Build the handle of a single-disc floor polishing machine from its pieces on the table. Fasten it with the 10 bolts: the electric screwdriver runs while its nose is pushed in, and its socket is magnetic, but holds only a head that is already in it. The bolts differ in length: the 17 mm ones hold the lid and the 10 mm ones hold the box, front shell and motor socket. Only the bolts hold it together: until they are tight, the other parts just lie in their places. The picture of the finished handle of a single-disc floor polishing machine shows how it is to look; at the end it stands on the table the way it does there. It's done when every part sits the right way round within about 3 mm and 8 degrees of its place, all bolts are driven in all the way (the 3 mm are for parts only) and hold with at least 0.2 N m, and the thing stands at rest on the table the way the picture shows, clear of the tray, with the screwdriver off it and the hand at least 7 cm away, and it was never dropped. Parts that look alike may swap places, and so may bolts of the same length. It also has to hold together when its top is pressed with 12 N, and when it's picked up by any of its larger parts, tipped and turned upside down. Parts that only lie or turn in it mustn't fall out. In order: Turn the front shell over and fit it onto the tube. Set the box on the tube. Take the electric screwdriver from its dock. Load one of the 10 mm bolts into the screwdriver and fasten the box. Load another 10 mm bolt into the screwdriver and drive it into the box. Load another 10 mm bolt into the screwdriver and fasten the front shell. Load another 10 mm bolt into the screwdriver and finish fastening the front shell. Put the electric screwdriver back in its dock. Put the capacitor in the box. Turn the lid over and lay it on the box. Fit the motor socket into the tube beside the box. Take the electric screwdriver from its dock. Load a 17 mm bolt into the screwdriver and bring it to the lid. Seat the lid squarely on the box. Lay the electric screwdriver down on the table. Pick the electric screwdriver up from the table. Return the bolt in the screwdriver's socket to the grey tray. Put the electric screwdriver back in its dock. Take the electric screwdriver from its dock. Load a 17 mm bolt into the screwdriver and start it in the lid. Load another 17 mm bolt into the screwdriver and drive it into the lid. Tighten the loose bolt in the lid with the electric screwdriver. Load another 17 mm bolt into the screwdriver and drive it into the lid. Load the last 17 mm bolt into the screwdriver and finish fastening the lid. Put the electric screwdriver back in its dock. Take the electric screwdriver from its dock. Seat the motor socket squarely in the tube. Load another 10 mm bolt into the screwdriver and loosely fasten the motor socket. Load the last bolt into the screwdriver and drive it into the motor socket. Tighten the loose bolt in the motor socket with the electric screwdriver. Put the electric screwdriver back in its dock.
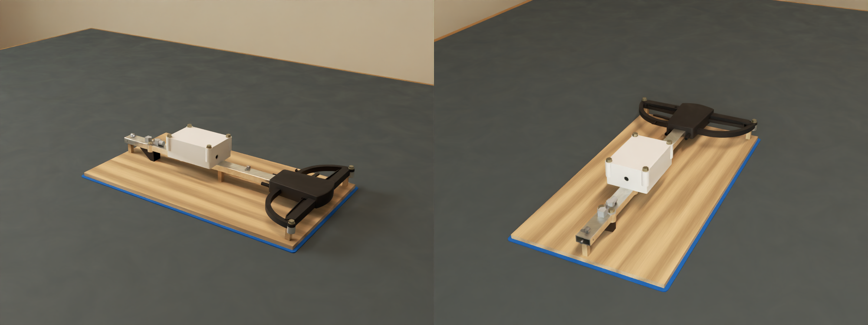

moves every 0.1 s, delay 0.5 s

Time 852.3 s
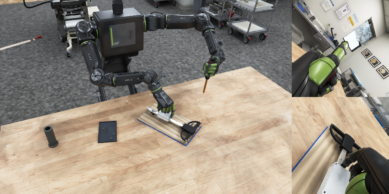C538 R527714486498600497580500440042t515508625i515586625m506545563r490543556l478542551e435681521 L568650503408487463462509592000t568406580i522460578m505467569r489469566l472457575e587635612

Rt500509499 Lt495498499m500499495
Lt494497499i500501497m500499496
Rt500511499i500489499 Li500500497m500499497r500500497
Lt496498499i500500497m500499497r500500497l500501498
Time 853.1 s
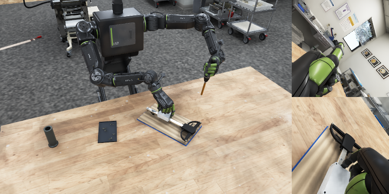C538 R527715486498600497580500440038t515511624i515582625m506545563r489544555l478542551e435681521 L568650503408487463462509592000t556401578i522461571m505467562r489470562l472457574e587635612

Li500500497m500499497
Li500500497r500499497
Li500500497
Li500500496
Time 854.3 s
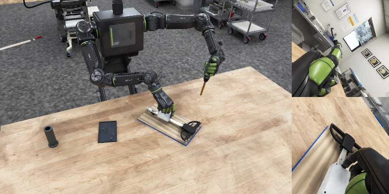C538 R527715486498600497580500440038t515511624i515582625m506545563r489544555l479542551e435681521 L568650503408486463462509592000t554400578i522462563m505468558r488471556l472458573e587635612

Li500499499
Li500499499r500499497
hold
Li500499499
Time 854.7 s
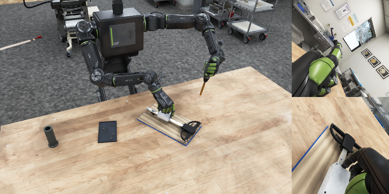C538 R527715486498600497580500440038t515511624i514582625m506545563r489544555l479542551e435681521 L568650503408487463462509592000t554400578i522462560m505468557r489471555l472458573e587635612

hold
Li500499499
hold
hold
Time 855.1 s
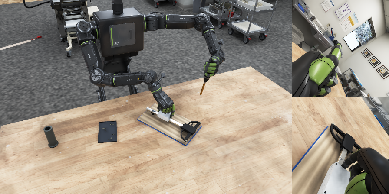C538 R527715486498600497580500440038t515511624i514582625m506545563r489544555l479542551e435681521 L568650503408487463462509592000t554400578i522461559m505468557r489471554l472459572e587635612

Li500499499
hold
hold
Li500499499
hold
hold
Li500498499
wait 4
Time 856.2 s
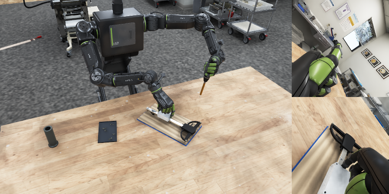C538 R527715486498600497580500440038t515511624i514582625m506545563r489544555l479542551e435681521 L568650503408487463462509592000t554400578i522461558m505468557r489471554l472459572e587635612

hold
hold
hold
hold
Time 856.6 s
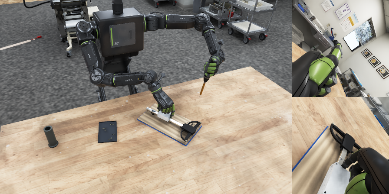C538 R527715486498600497580500440038t515511624i514582625m506545563r489544555l479542551e435681521 L568650503408487463462509592000t554400578i523460558m505468557r489471554l472459572e587635612

hold
hold
hold
hold
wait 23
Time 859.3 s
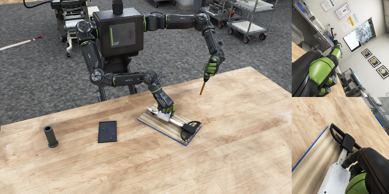C538 R527715486498600497580500440038t515511624i514582625m506545563r489544555l479542551e435681521 L568650503408487463462509592000t554400578i523460558m505468557r489471554l472459572e587635612

hold
hold
hold
hold
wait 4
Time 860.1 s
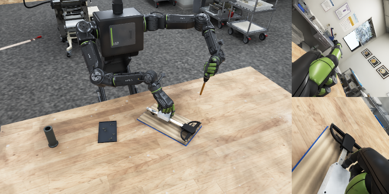C538 R527715486498600497580500440038t515511624i514582625m506545563r489544555l479542551e435681521 L568650503408487463462509592000t554400578i523460558m505468557r489471554l472459572e587635612

hold
hold
hold
hold
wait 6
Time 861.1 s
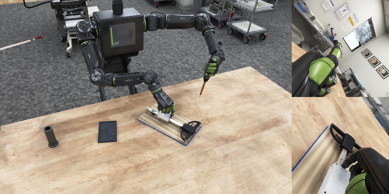C538 R527715486498600497580500440038t515511624i514582625m506545563r489544555l479542551e435681521 L568650503408487463462509592000t554400578i523460558m505468557r489471554l472459572e587635612

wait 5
Rt500509500i501492500
Rt500503500i500497500
Rt500499500i500501500
Rt500497500i500503500 Li500498499
Rt500495500i500505500
Rt500492500i500507500m500499505r500498504l500499504
Rt500495500i500505500m500500506r500499505 Li500498499r500499497
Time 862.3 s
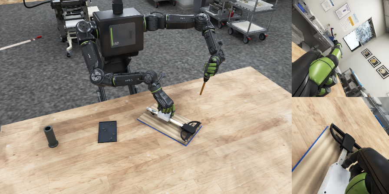C538 R527715486498600497580500440038t515511624i515583625m506545563r490543556l478542551e435681521 L568650503408487463462509592000t554400578i524461559m506473562r489477563l472457577e587635612

Rm500500506r500499505l500499505
Rt500495500i500505500m500500506r500499505l500499504 Lr500499497
Rt500495500i500506500m500499505r500499505l500499504 Li500498500
Rt500496500r501499504
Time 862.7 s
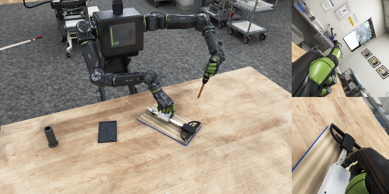C538 R527715486498600497580500440044t515507624i514587625m506545563r489543556l479542551e435681521 L568650503408486463462509592000t554400578i523458557m505468558r489472553l472459573e587635612

Ri501501500m500500502 Li500498499
Rm500500501r500499501
R498495500
R498490500 Li500498499
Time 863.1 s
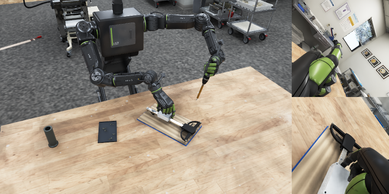C538 R527715486498600497580500440054t515500624i514594625m506544572r490541563l478540557e435681521 L568650503408487463462509592000t554400578i523456556m505468558r489472552l472459573e587635612

R499481501
R500474501l501500501
R500475501
R499482500
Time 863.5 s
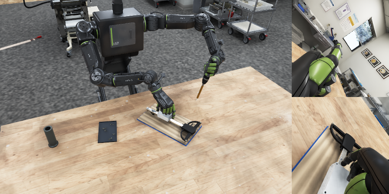C538 R527715486498600497580500440057t515497624i515596625m506544574r490540566l478539559e435681521 L568650503408487463462509592000t554400578i523454556m505468557r489472552l472459573e587635612

R498490501
R498496501
hold
hold
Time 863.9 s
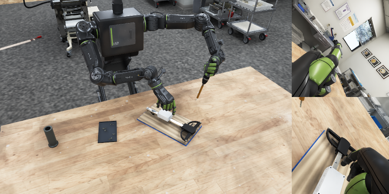C538 R527706486498600497580500440057t515497624i515596625m506544574r490540566l479539560e436678519 L568650503408487463462509592000t554400578i523454556m505468557r489472552l472459573e587635612

hold
hold
hold
hold
hold
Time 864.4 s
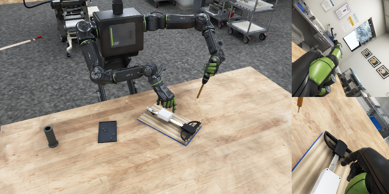C538 R527704486498600497580500440057t515497624i515596625m506544574r490540566l479539560e437677519 L568650503408487463462509592000t554400578i523454556m505468557r489472552l472459573e587635612

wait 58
L499502501500500498500
L499507501501500495500
L499516502502500492500
L499522503502500489500
L499527502502500489500
L499526501502500489500
L498522500502500492500
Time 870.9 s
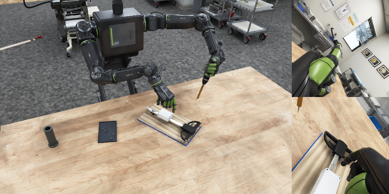C538 R527704486498600497580500440057t515497624i515596625m506544574r490540566l479539560e437677519 L568652503408489463462509592000t554400578i523454556m505468557r489472552l472459573e587635612

L499516500
L499512501500500498500
L499507501
L498502501
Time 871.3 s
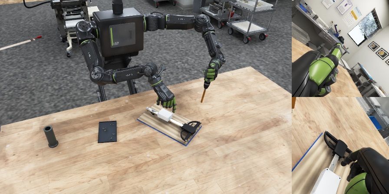C538 R527704486498600497580500440057t515497624i515596625m506544574r490540566l479539560e437677519 L568664504407504463464512592000t554400578i523454556m505468557r489472552l472459573e587637610

L498499501
hold
hold
hold
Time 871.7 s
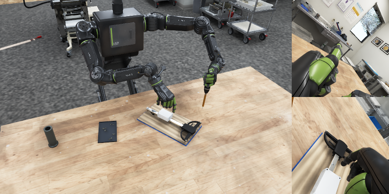C538 R527704486498600497580500440057t515497624i515596625m506544574r490540566l479539560e437677519 L568670504407508463464513592000t554400578i523454556m505468557r489472552l472459573e587639609

L499499501
L499501501
L498502501
L498502500
L498502500
L498503501
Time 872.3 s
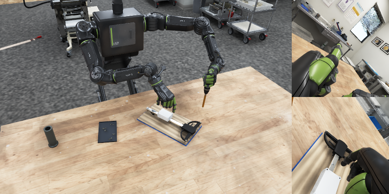C538 R527704486498600497580500440057t515497624i515596625m506544574r490540566l479539560e437677519 L568670504407507463464513592000t554400578i523454556m505468557r489472552l472459573e587639609

L498503501
L498502501
L499502501
L500503501
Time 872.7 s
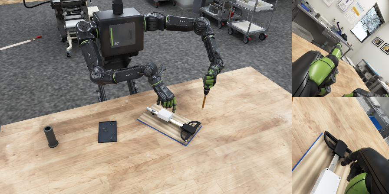C538 R527704486498600497580500440057t515497624i515596625m506544574r490540566l479539560e437677519 L568672504407507463464513592000t554400578i523454556m505468557r489472552l472459573e587640608

L499504501
L498498501
hold
hold
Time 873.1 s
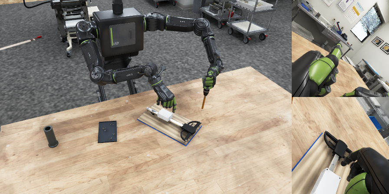C538 R527704486498600497580500440057t515497624i515596625m506544574r490540566l479539560e437677519 L568674504407507463464513592000t554400578i523454556m505468557r489472552l472459573e586641608

hold
hold
hold
hold
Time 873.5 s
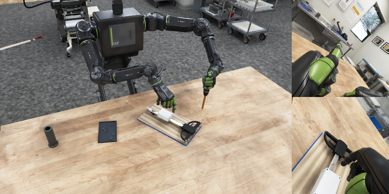C538 R527704486498600497580500440057t515497624i515596625m506544574r490540566l479539560e437677519 L568674504408508463464513592000t554400578i523454556m505468557r489472552l472459573e586641608

L499498500
hold
hold
hold
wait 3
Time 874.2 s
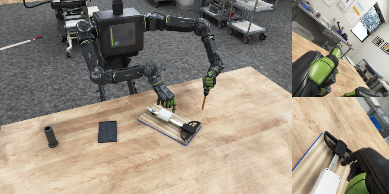C538 R527704486498600497580500440057t515497624i515596625m506544574r490540566l479539560e437677519 L568674504408508463464513592000t554400578i523454556m505468557r489472552l472459573e586641608

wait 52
L499498501500500500500i500499498m500499497l500500498
Lt503501501i500500502m500496502r500496504l500500496
Lt508503501i500498512m500488516r500488516l500497496
Lt509504502i500494517m499483521r499483520l499496494
Lt507503501i500493516m499481520r499478521l499494494
Li500496510m500485512r499481512l499496494
Li500497507m500493505r499487505l499496494
Lr500498500l499497493
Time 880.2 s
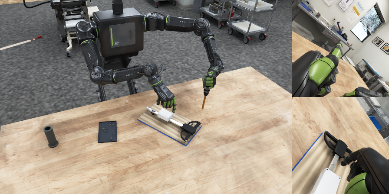C538 R527704486498600497580500440057t515497624i515596625m506544574r490540566l479539560e437677519 L569674504407507463464513592000t558401579i523454559m506465562r489469558l472457573e586641608

Li500497504m500500501r500502500
hold
Lm500500501
Lr500501500l499498492
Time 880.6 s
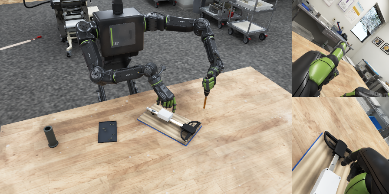C538 R527704486498600497580500440057t515497624i515596625m506544574r490540566l479539560e437677519 L568674504407507463464512592000t565404580i523447578m505445583r488445579l471452573e586641608

Ll499498491
hold
Ll500499491
hold
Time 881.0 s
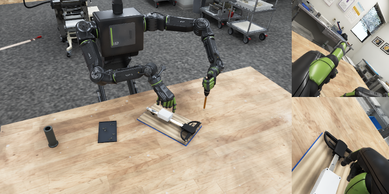C538 R527704486498600497580500440057t515497624i515596625m506544574r490540566l479539560e437677519 L568674504407507463464512592000t565404580i523445580m505445584r488448579l471451573e586641608

hold
Ll500498491
hold
Ll499499490
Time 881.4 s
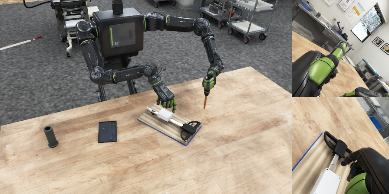C538 R527704486498600497580500440057t515497624i515596625m506544574r490540566l479539560e437677519 L568674504407507463464512592000t565404580i523445580m505444584r488448579l471451572e586641608

hold
hold
hold
hold
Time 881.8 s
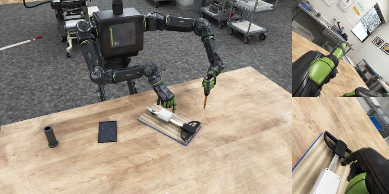C538 R527704486498600497580500440057t515497624i515596625m506544574r490540566l479539560e437677519 L568674504408507463464512592000t565404580i523445580m505444584r488448579l471451572e586641608

hold
hold
hold
hold
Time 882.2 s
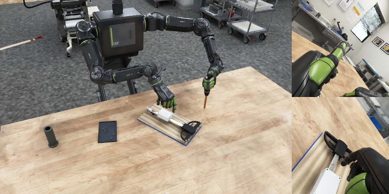C538 R527704486498600497580500440057t515497624i515596625m506544574r490540566l479539560e437677519 L568674504407507463464512592000t565404580i523445580m505444584r488448579l471452571e586641608

hold
hold
hold
hold
hold
Ll500498491
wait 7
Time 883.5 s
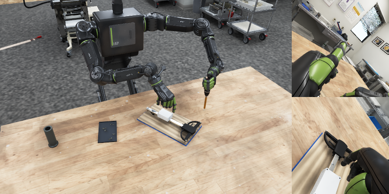C538 R527704486498600497580500440057t515497624i515596625m506544574r490540566l479539560e437677519 L568674504407507463464512592000t565404580i523445580m505444584r488448579l471452571e586641608

hold
hold
hold
hold
Ll499498491
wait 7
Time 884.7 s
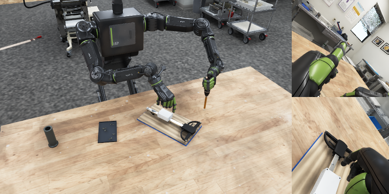C538 R527704486498600497580500440057t515497624i515596625m506544574r490540566l479539560e437677519 L568674504407507463464512592000t565404580i523445580m505444584r488448579l471452571e586641608

Ll499499490
hold
hold
Ll499498491
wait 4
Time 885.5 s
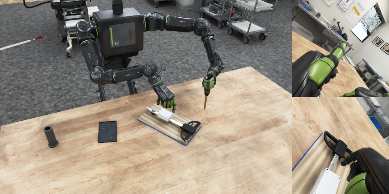C538 R527704486498600497580500440057t515497624i515596625m506544574r490540566l479539560e437677519 L568674504407507463464512592000t565404580i523445580m505444584r488448579l471453571e586641608

hold
hold
hold
hold
Ll499497491
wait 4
Ll500498491
hold
hold
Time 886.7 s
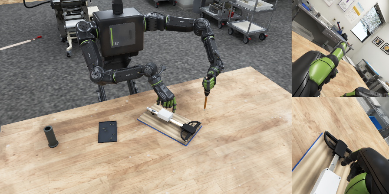C538 R527704486498600497580500440057t515497624i515596625m506544574r490540566l479539560e437677519 L568674504407507463464512592000t565404580i523445580m505444584r488448579l471452571e586641608

hold
hold
hold
hold
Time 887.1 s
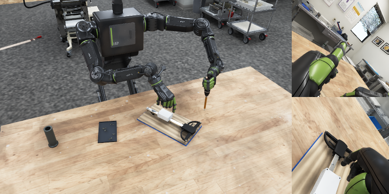C538 R527704486498600497580500440057t515497624i515596625m506544574r490540566l479539560e437677519 L568674504408507463464512592000t565404580i523445580m505444584r488448579l471452571e586641608

hold
hold
hold
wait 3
Ll499498491
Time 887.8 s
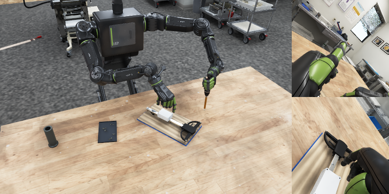C538 R527704486498600497580500440057t515497624i515596625m506544574r490540566l479539560e437677519 L568674504407507463464512592000t565404580i523445580m505444584r488448579l471452571e586641608

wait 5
Ll499499490
hold
hold
Ll499498491
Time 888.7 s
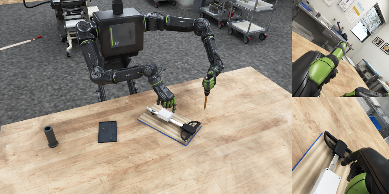C538 R527704486498600497580500440057t515497624i515596625m506544574r490540566l479539560e437677519 L568674504407507463464512592000t565404580i523445580m505444584r488448579l471452571e586641608

hold
hold
hold
hold
hold
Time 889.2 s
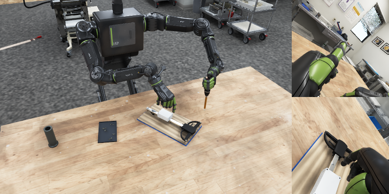C538 R527704486498600497580500440057t515497624i515596625m506544574r490540566l479539560e437677519 L568674504407507463464512592000t565404580i523445580m505444584r488448579l471453571e586641608

hold
hold
hold
Ll500497491
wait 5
Ll499498491
hold
hold
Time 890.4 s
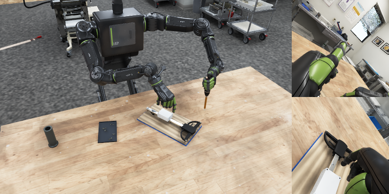C538 R527704486498600497580500440057t515497624i515596625m506544574r490540566l479539560e437677519 L569674504407507463464512592000t565404580i523445580m505444584r488448579l471452571e586641608

hold
hold
hold
hold
hold
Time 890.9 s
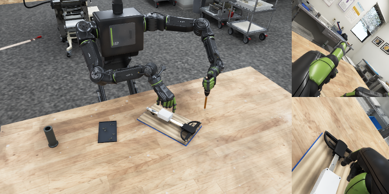C538 R527704486498600497580500440057t515497624i515596625m506544574r490540566l479539560e437677519 L568674504407507463464512592000t565404580i523445580m505444584r488448579l471452571e586641608

hold
hold
hold
hold
hold
Ll499499490
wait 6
Ll500498491
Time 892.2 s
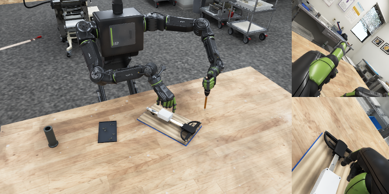C538 R527704486498600497580500440057t515497624i515596625m506544574r490540566l479539560e437677519 L568674504407507463464512592000t565404580i523445580m505444584r488448579l471453571e586641608

hold
Ll500497491
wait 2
Ll499498491
hold
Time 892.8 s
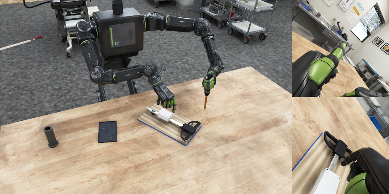C538 R527704486498600497580500440057t515497624i515596625m506544574r490540566l479539560e437677519 L569674504408507463464512592000t565404580i523445580m505444584r488448579l471453571e586641608

hold
hold
hold
hold
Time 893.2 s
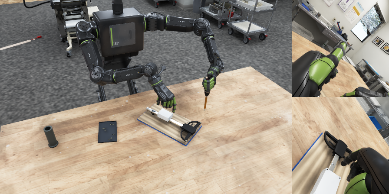C538 R527704486498600497580500440057t515497624i515596625m506544574r490540566l479539560e437677519 L569674504407507463464512592000t565404580i523445580m505444584r488448579l471452571e586641608

hold
hold
hold
hold
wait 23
